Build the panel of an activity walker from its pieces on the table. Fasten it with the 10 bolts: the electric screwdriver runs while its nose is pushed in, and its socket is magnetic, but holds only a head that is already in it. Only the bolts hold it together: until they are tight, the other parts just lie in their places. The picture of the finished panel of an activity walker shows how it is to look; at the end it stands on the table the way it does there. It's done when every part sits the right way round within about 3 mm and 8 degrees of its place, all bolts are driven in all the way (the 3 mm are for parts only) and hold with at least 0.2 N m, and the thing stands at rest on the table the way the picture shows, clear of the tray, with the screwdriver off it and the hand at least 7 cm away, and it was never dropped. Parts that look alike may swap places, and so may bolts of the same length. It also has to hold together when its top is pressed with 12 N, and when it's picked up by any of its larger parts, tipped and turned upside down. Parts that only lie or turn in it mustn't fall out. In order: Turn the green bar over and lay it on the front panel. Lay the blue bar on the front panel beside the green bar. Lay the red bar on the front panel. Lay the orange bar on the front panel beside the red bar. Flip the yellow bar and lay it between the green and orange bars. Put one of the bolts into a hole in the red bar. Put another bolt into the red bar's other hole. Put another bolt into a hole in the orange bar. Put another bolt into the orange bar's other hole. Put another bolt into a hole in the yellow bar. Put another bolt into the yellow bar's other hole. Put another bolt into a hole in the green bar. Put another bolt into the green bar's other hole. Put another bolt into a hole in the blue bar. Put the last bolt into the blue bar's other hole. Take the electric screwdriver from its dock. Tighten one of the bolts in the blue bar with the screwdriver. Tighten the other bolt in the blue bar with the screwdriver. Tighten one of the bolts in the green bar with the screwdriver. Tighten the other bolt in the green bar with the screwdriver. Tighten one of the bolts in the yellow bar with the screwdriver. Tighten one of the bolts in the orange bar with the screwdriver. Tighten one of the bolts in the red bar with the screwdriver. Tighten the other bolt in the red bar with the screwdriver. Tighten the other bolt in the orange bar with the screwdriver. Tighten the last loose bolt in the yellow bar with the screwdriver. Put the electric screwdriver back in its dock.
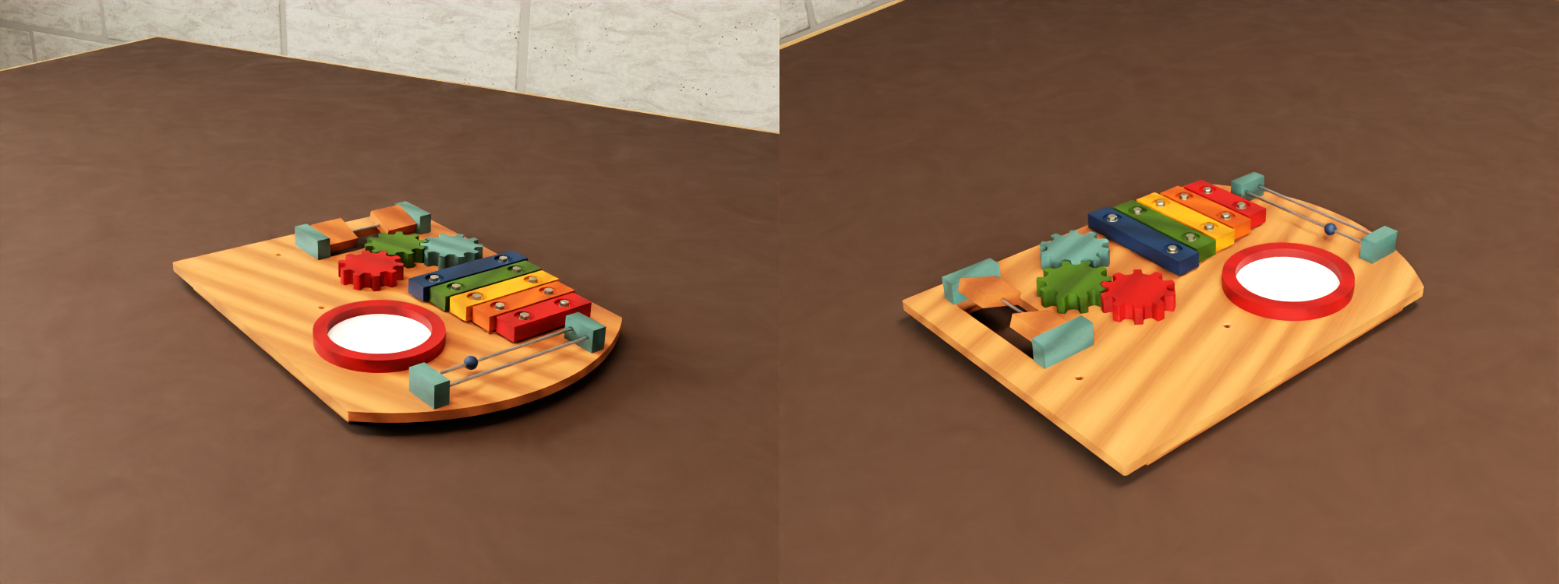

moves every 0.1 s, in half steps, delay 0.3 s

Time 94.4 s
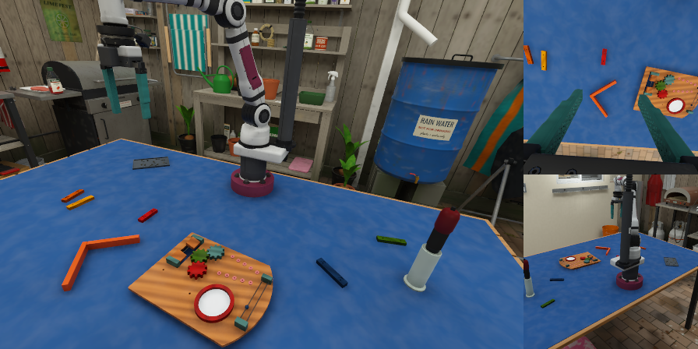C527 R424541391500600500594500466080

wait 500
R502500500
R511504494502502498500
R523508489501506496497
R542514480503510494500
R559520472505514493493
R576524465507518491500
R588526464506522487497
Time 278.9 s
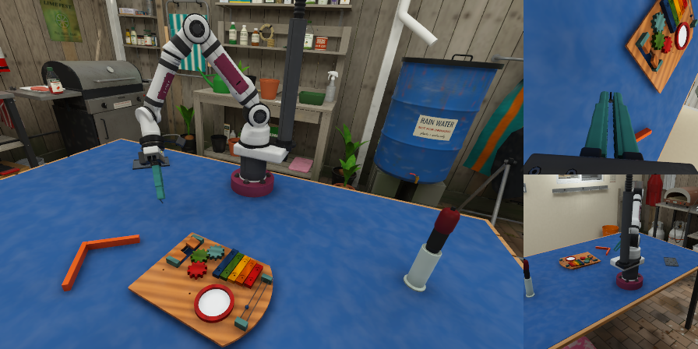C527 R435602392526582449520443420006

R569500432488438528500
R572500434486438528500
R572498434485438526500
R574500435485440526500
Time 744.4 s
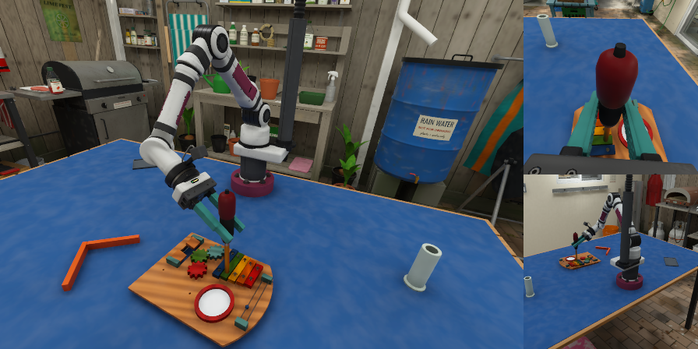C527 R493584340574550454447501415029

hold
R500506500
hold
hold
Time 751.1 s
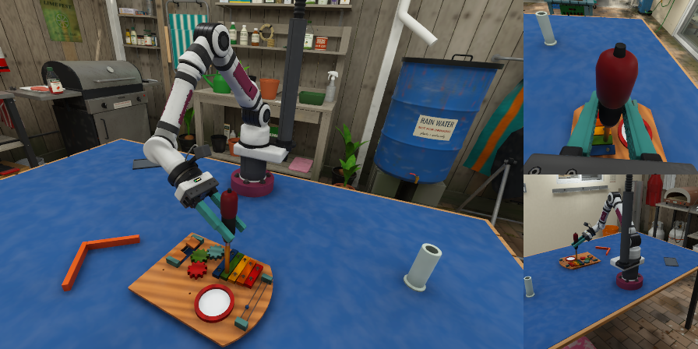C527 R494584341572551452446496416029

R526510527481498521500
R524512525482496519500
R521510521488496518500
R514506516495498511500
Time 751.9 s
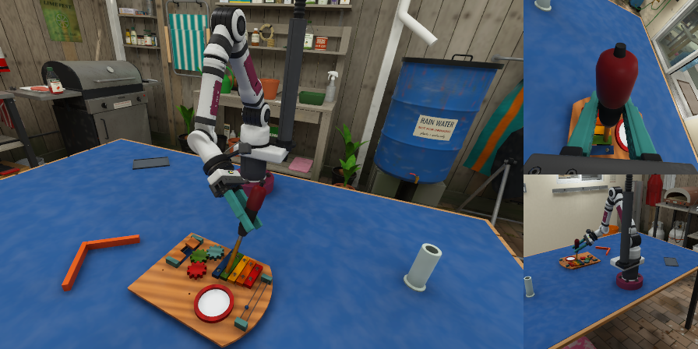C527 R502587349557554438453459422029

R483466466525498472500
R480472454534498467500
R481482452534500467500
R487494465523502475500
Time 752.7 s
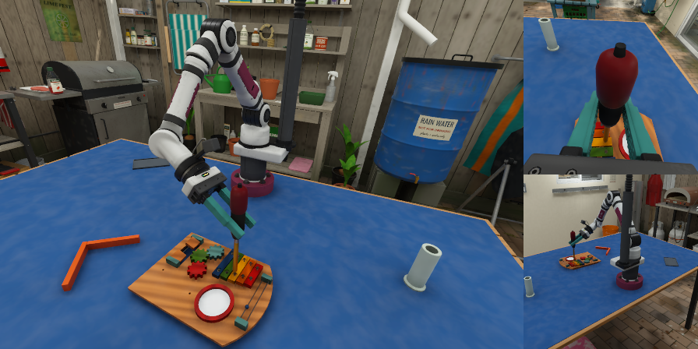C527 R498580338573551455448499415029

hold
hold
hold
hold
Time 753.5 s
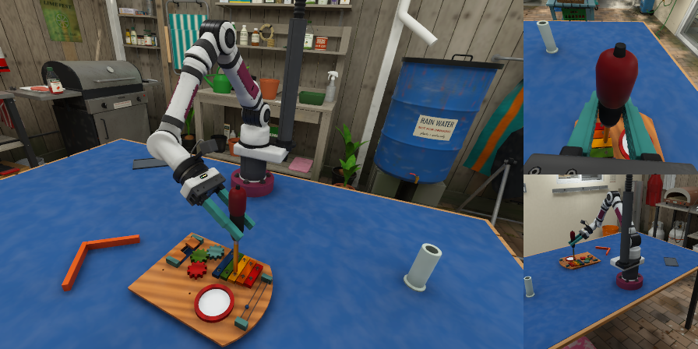C527 R498580338573550454447501415029

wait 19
R498500502
R498502502500498500500
R498502502
hold
R498502500
hold
hold
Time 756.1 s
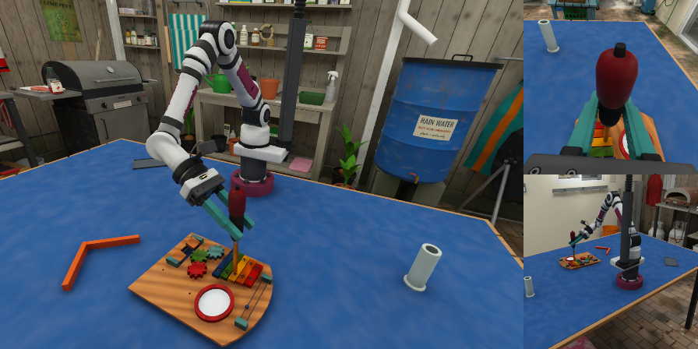C527 R498581338574551455448501415029

R500500500
R500502500
R500502500
R500502500
hold
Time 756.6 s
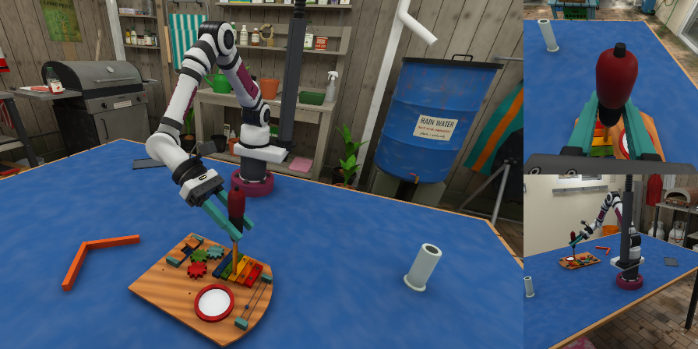C527 R498581338574550455448501415029

hold
R500502500
hold
hold
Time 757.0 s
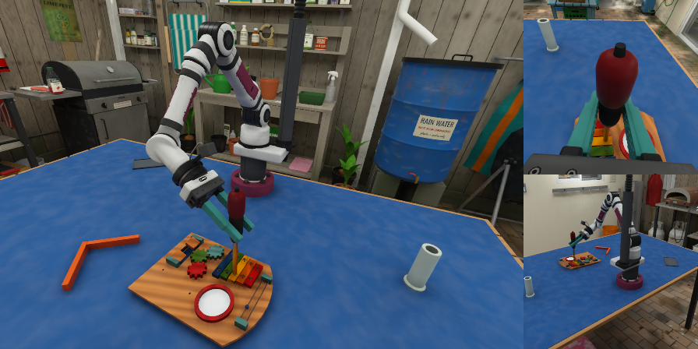C527 R498582338574550455448501415029

hold
hold
hold
hold
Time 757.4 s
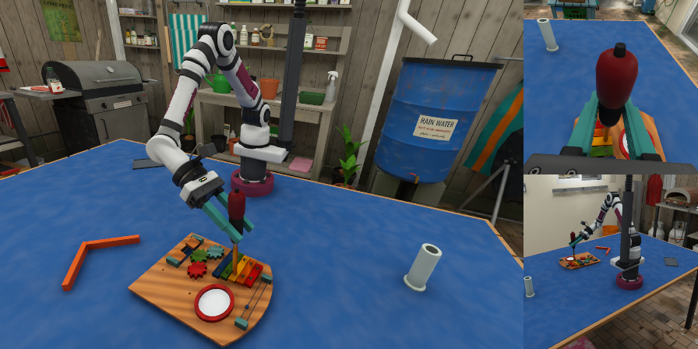C527 R498582338574550455448501415029

hold
hold
R500502502
hold
hold
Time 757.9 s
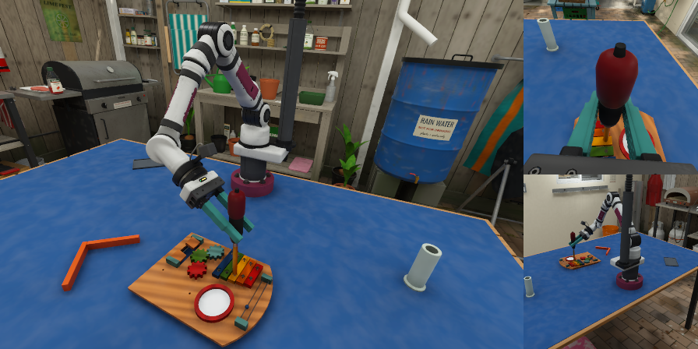C527 R498582338574550455448501415029

R498500500
hold
hold
hold
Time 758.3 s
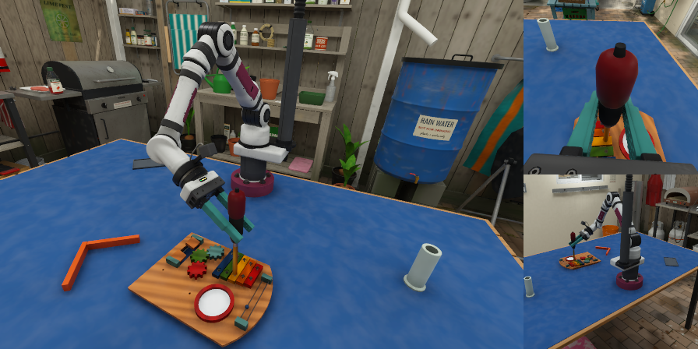C527 R498582338574550455448500415029

hold
hold
hold
hold
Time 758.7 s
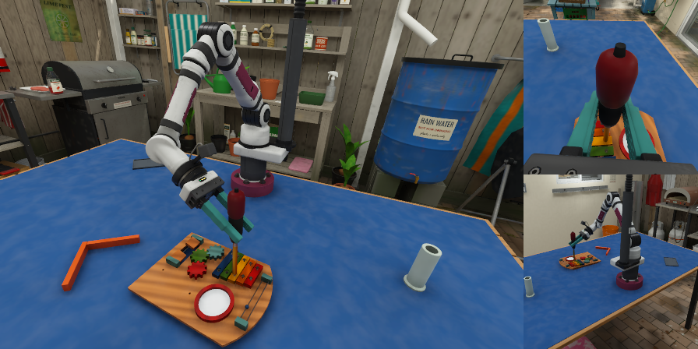C527 R498582338574550455448501415029

hold
R500502500
hold
hold
R500500502
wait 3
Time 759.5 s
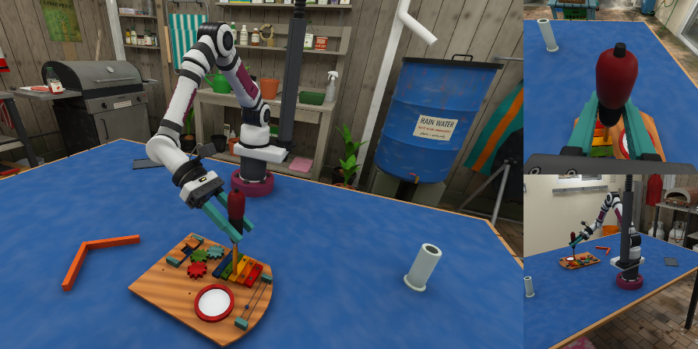C527 R498582338574550455448501415029

hold
hold
hold
hold
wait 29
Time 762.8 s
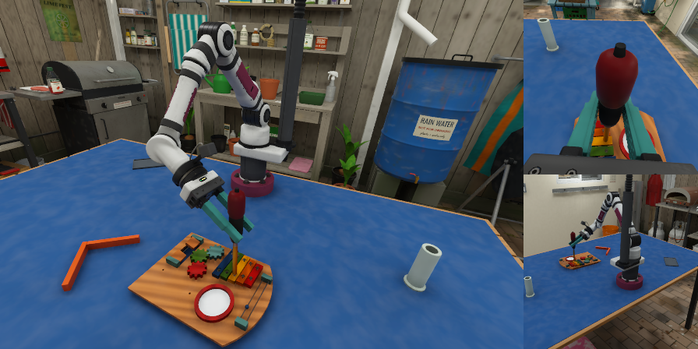C527 R498582338574550455448500415029

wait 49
R500502500
R500504500
R500504500500498500500
R500504502
R498506502
hold
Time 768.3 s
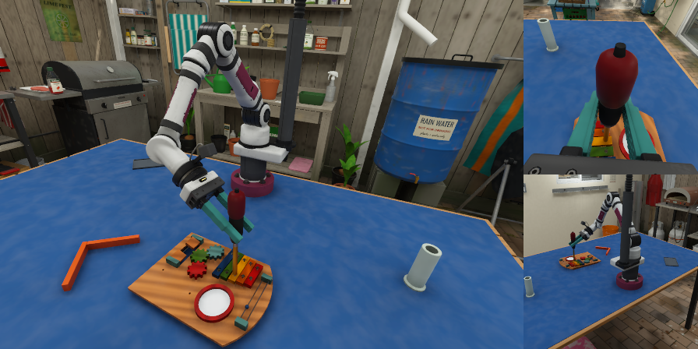C527 R498582338574550455448500415029

hold
hold
R498506502
hold
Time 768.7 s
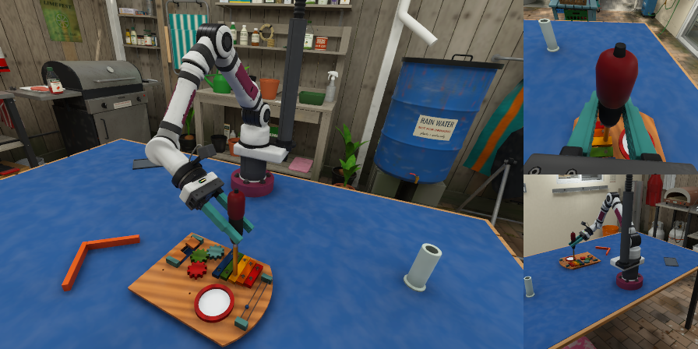C527 R498582338575549455448500414029

hold
hold
hold
R498506502
hold
R498506502
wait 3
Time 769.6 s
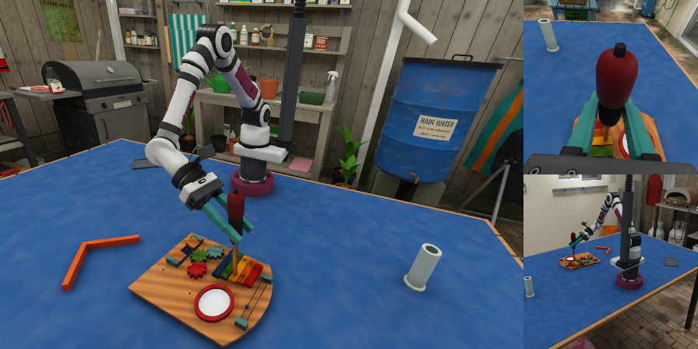C527 R497583338575549455448500414029

hold
R498508502
hold
R498506502
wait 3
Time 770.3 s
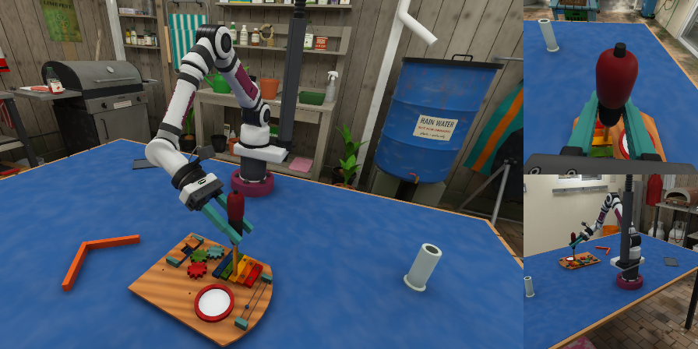C527 R497583338575548455448500414029

hold
hold
hold
hold
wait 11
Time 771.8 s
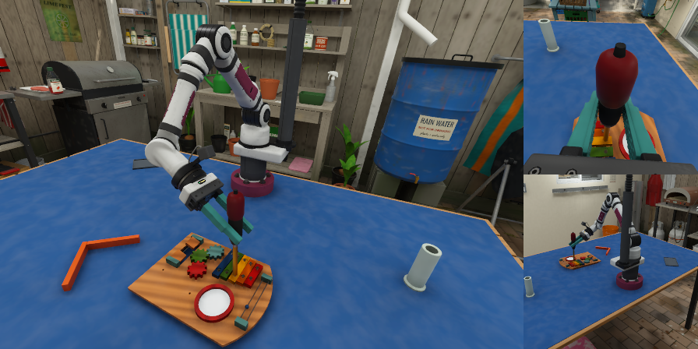C527 R497583338575548455448500414029

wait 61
R501504504
R501502504
R498502502
R498500502
hold
R500500502
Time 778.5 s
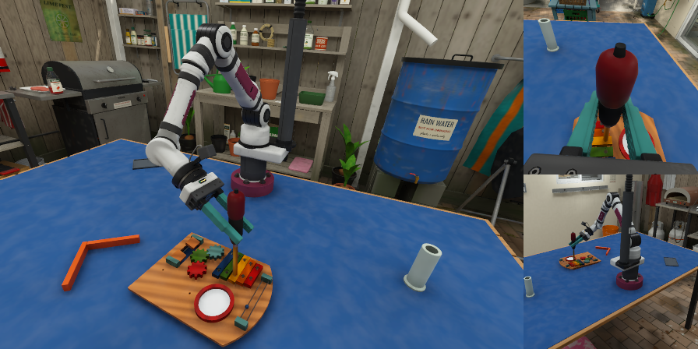C527 R498583338575549455448500414029

R500498502
R500498500
R500494498
R502490498
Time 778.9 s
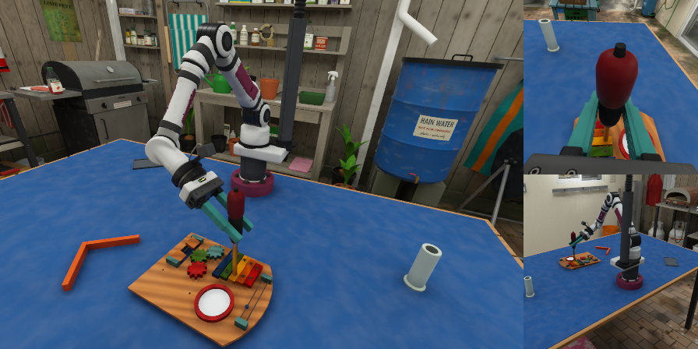C527 R497582338575549455448500414029

R502490498
hold
R500496500
hold
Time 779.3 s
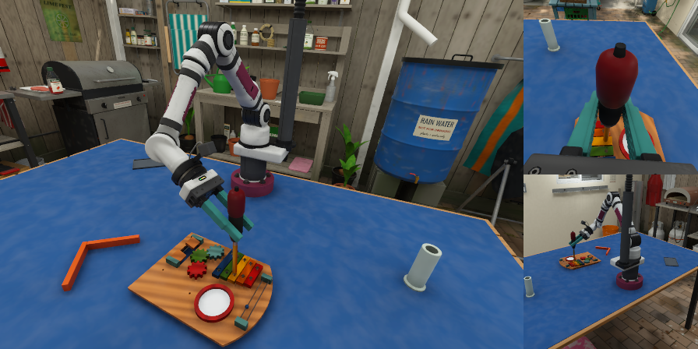C527 R498581338574550456448500414029

hold
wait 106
R499494504
R500488512500496500500
R502484530500490500500
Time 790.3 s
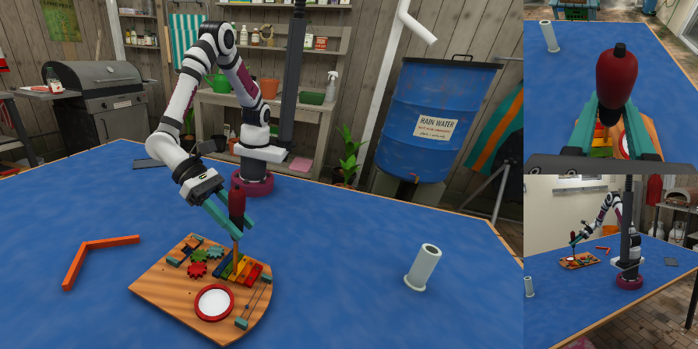C527 R498580338574550456448500414029

R502480546500482500500
R503482554500480500500
R505492554502480500500
R503506538502484500500
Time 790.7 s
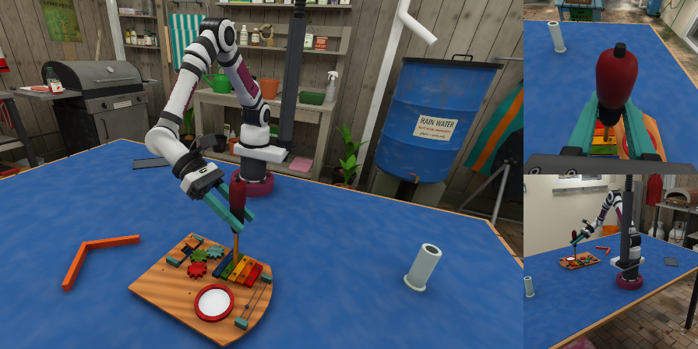C527 R498578343576550459452500412029

R501518520
R501520508500496498500
R500514502
R500506500
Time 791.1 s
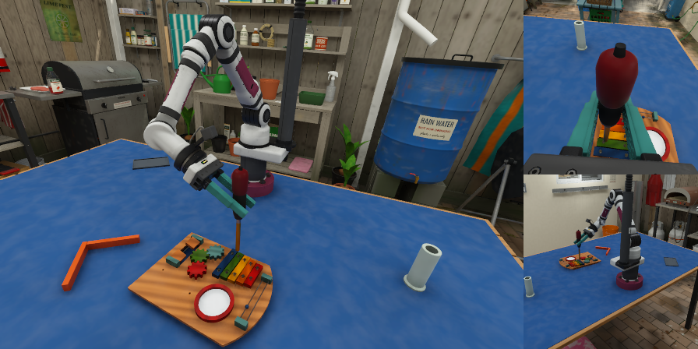C527 R499577352580550469463500407029

hold
hold
hold
hold
hold
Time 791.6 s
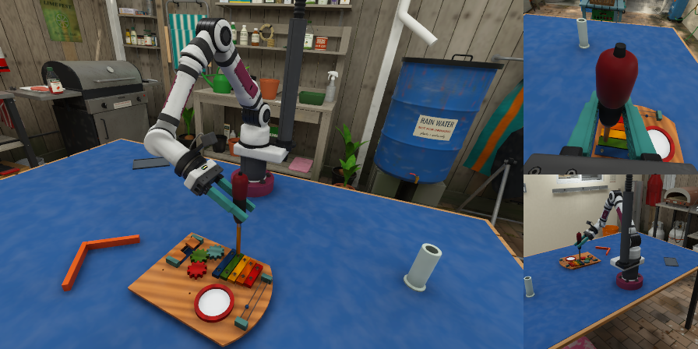C527 R499580353581550469464500407029

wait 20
R500500500
R502502500
R502504500500498502500
hold
R500500500500500500500
R500502500
hold
R498502500
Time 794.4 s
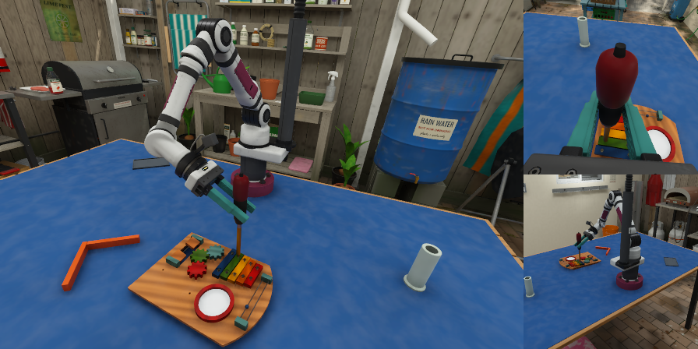C527 R499581353581551470465500406029

hold
R500502500
hold
R500502500
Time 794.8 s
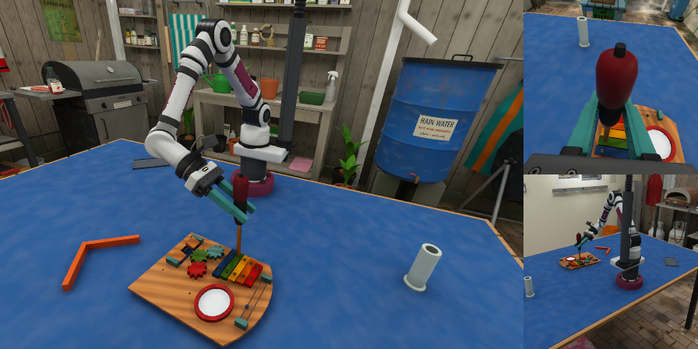C527 R499581353581550470465500406029

hold
R500502500
hold
hold
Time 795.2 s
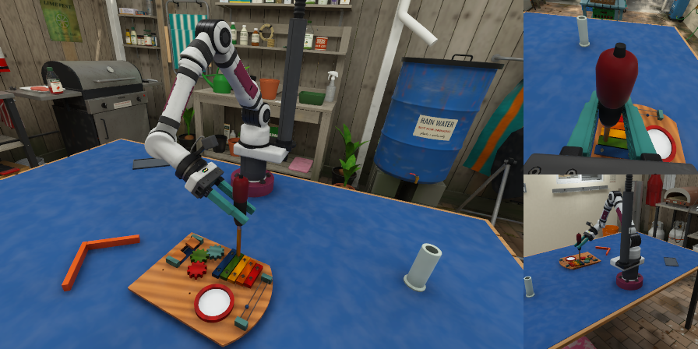C527 R499582353581550470465500406029

hold
hold
hold
hold
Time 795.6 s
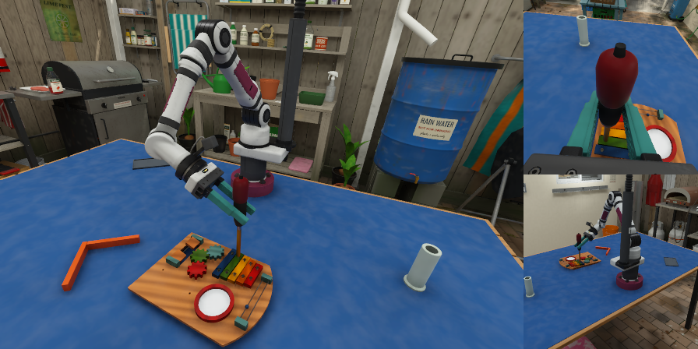C527 R499582353581550470465500406029

hold
hold
hold
hold
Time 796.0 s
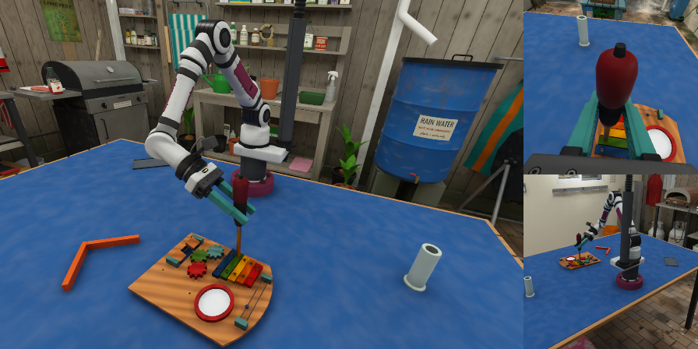C527 R499582353581550470465500406029

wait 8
R500502500
R500504502
hold
R500504500
hold
hold
R500504500
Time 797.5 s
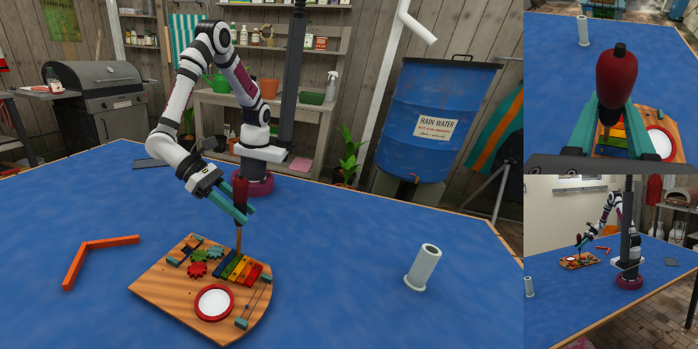C527 R499582353581550470465500406029

hold
hold
hold
hold
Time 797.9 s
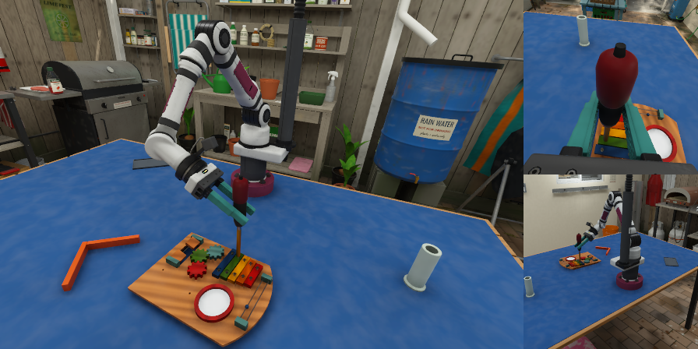C527 R499583353581550470465500406029

R500504500
hold
hold
hold
hold
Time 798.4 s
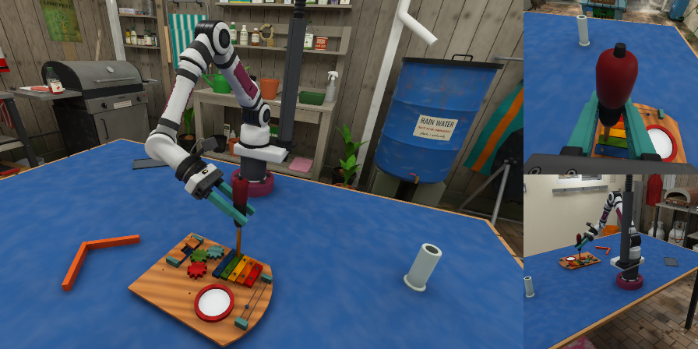C527 R499583353581550470465500406029

R500504500
hold
hold
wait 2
R500504500
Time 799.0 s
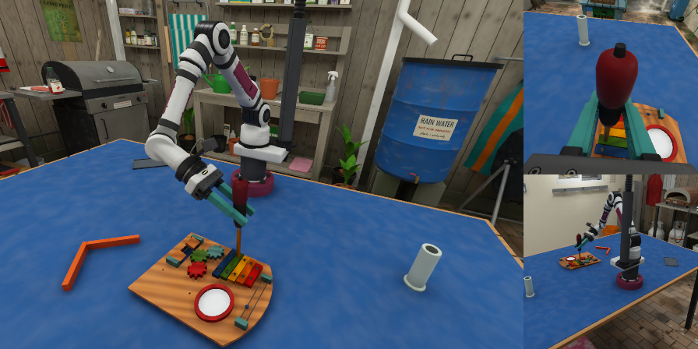C527 R499583353581550470465501406029

hold
hold
hold
hold
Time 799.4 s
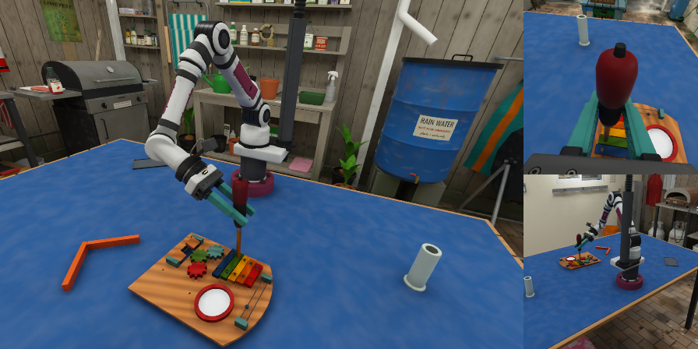C527 R499583353581550470465501406029

R500504500
hold
hold
hold
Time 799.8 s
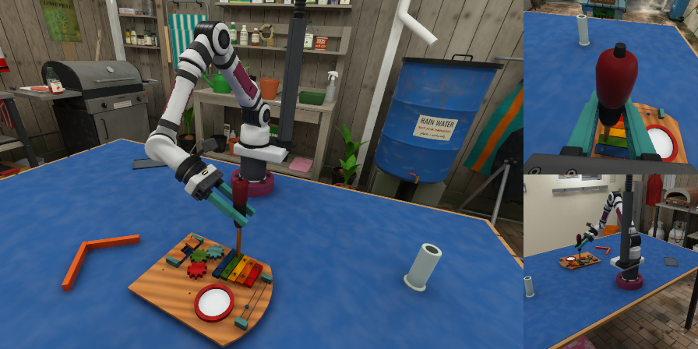C527 R499583353581550470465501406029

hold
R500504500
hold
hold
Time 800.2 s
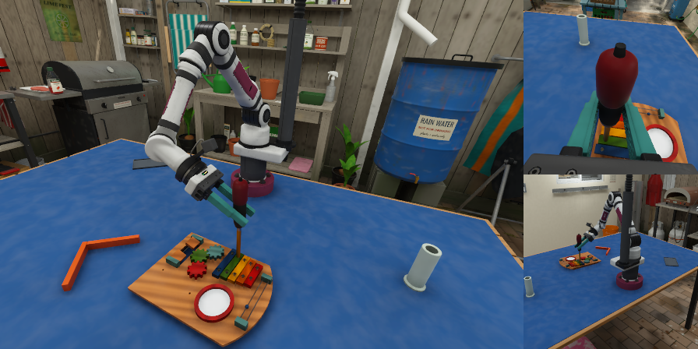C527 R499583353581550470465501406029

hold
hold
R500504500
hold
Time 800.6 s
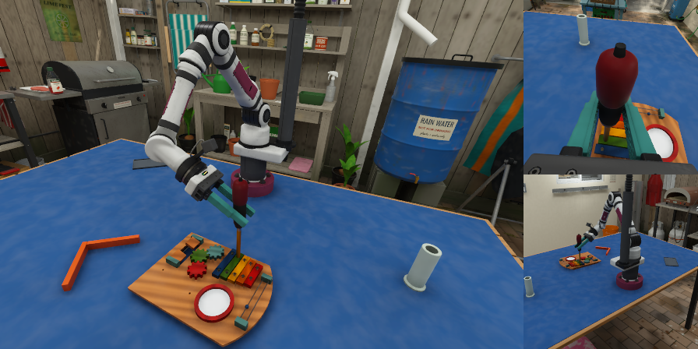C527 R499584353581550470465501406029

hold
hold
R500504500
hold
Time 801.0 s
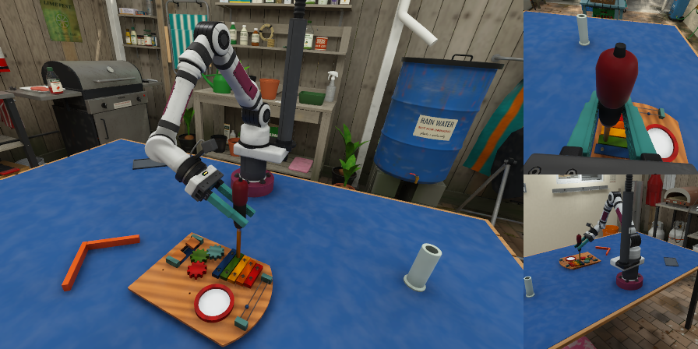C527 R499584353581550470465501406029

hold
hold
hold
R500504500
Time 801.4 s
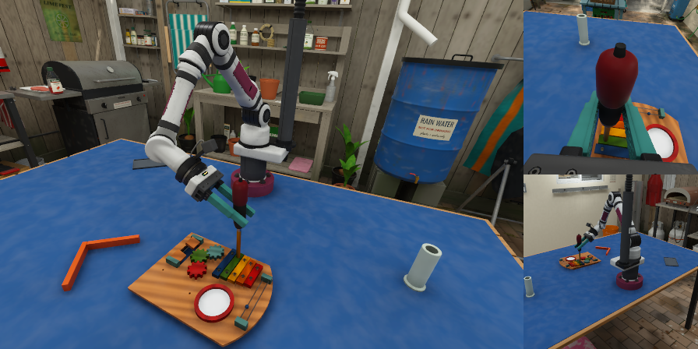C527 R499584353581550470465501406029

hold
hold
hold
R500504500
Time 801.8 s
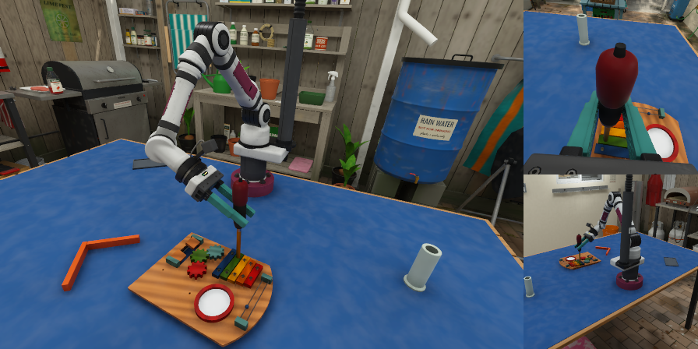C527 R499584353581550470465501406029

hold
hold
hold
hold
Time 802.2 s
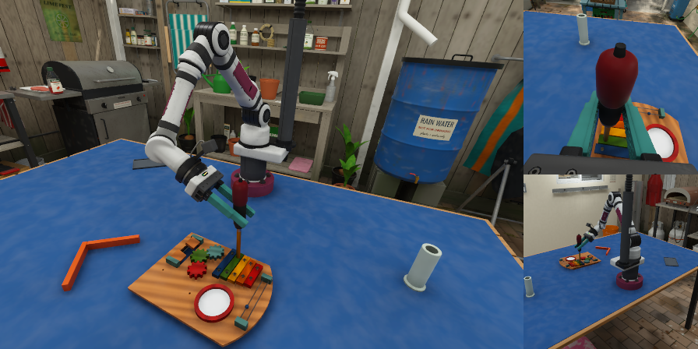C527 R499584353581550470465501406029

hold
hold
hold
hold
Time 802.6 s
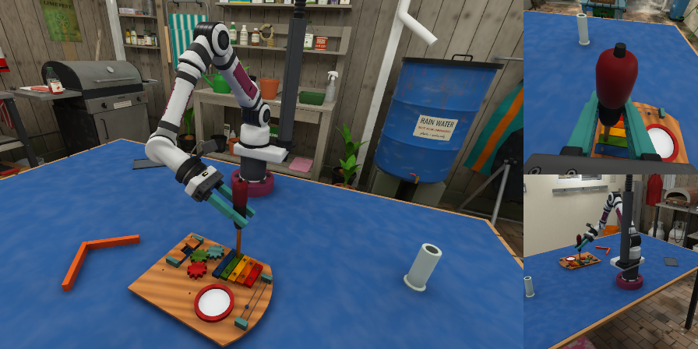C527 R499584353581550470465501406029

R500504500
hold
R500504500
hold
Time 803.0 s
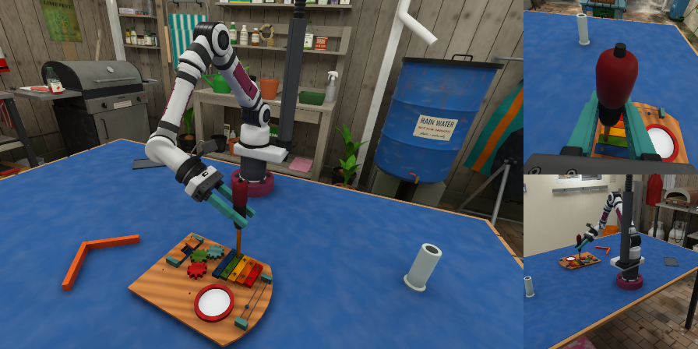C527 R499584353581550470465501406029

R500506500
hold
hold
hold
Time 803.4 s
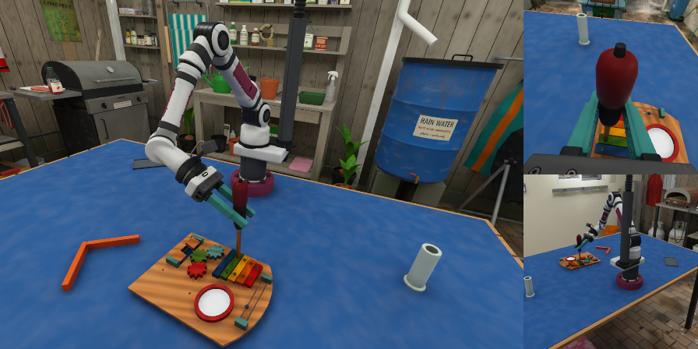C527 R499584353581550470465501406029

hold
hold
R500504500
hold
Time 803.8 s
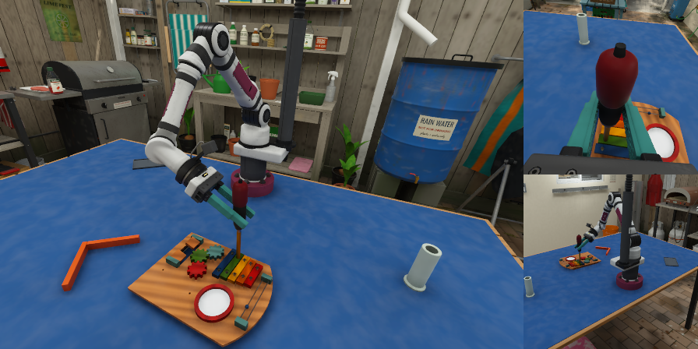C527 R499585353581550470465501406029

hold
R500506500
hold
R500504500
hold
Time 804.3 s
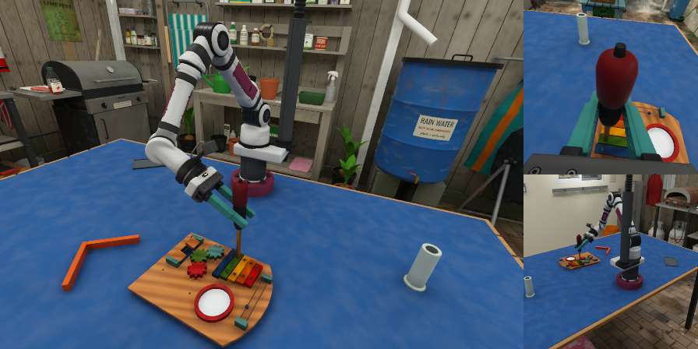C527 R499585353581550470465500406029

hold
hold
R500506500
hold
R500504500
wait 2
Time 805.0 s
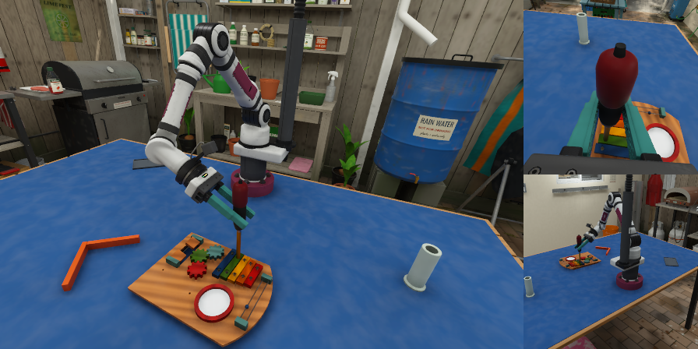C527 R499585353581550470465501406029

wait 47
R500502500
R500500502
R503500506494500503500
R504500512490500503500
R507500519483500506500
R510504527477500509500
